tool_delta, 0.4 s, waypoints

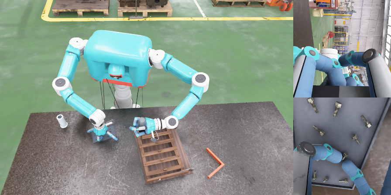R -234 1101 608, 0 100 0, -27 0 -96, 6, tips 0 -10 111, 96 0 109, 0 10 111, -96 0 109. L -46 840 516, -98 0 -18, 13 -68 -72, 0, tips 0 3 115, 6 0 79, 0 -11 78, -7 0 78. Base. Camera 1105, 3 76 65, 100 -4 0

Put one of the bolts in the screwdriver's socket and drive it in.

R500499501500500500499t500500499i500500500m500500500r500500500 L500500500501501500503t500500500i496500441m500489439r486500438 B500500500
